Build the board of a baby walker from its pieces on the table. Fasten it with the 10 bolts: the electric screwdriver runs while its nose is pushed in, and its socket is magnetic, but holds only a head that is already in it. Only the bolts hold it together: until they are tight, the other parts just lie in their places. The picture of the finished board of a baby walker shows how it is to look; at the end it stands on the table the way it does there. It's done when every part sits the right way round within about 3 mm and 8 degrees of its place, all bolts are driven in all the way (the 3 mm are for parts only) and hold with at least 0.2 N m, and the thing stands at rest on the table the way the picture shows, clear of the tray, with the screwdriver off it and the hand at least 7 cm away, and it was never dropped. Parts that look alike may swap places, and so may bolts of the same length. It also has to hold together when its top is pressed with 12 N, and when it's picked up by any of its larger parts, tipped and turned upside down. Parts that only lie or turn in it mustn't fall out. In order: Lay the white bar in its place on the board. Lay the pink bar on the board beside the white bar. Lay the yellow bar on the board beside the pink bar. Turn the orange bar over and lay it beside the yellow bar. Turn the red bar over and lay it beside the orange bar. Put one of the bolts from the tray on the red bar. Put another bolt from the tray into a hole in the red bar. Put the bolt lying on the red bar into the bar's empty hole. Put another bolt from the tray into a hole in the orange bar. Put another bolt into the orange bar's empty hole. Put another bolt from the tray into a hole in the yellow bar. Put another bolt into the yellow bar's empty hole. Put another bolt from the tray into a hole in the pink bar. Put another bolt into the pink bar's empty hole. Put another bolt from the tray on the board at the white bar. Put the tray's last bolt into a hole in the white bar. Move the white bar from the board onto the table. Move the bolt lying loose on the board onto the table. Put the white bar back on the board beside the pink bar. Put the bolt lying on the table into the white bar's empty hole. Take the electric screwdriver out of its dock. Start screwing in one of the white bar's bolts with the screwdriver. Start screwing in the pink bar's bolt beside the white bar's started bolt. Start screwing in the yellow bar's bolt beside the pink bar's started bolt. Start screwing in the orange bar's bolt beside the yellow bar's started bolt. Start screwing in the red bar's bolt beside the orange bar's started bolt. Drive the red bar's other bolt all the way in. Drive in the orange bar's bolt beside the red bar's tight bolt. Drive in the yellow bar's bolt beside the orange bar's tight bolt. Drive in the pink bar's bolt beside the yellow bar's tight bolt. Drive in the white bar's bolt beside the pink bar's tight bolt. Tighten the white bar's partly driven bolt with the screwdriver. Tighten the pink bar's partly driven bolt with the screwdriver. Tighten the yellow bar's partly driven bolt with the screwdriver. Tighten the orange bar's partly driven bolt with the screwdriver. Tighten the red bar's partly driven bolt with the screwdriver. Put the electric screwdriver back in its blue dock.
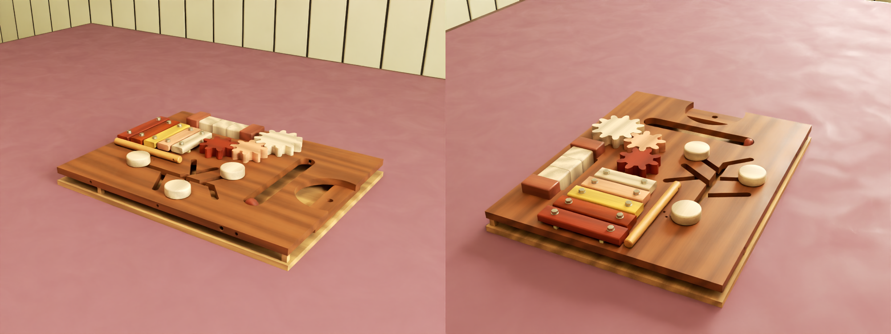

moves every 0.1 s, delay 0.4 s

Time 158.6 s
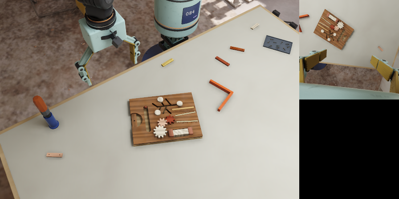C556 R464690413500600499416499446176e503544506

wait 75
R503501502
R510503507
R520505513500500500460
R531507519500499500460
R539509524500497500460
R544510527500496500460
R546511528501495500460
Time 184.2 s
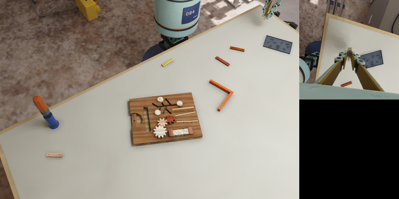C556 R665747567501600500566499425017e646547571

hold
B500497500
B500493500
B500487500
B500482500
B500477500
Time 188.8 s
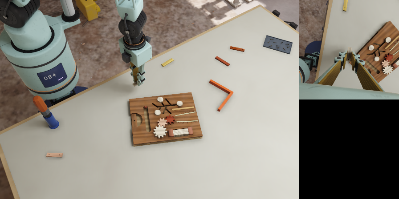C556 R483748449501600500566499425017e466546453

hold
hold
hold
hold
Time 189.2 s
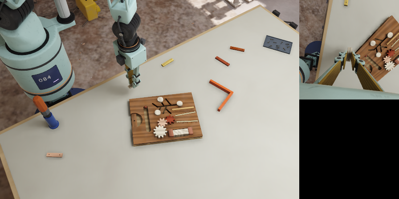C556 R479747446501600499566499425017e460546450

hold
hold
hold
hold
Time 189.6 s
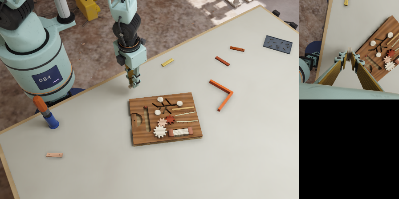C556 R479747446501600500566499425017e460546450

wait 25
R502500499500500501500
R505499495500499504500
R507497488499499507500
R508495478497499510500
R509493469494499511500
R511489459490499511500
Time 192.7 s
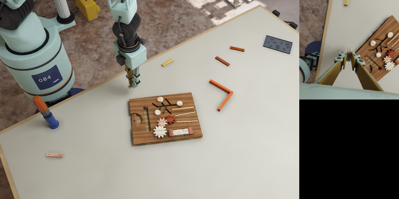C556 R479747446501600500566499425017e460546450

R513485451487500510500
R514483448484500508500
R514484449483500507500
R514482451482500505500
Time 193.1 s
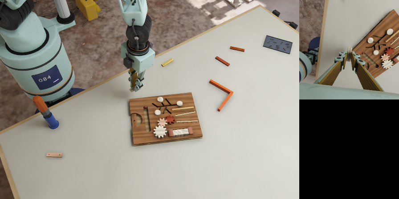C556 R482746438489599498567506426017e462548448

R515481452482500504500
R516478453482500503500
R517476455482500503500
R518473456482500502500
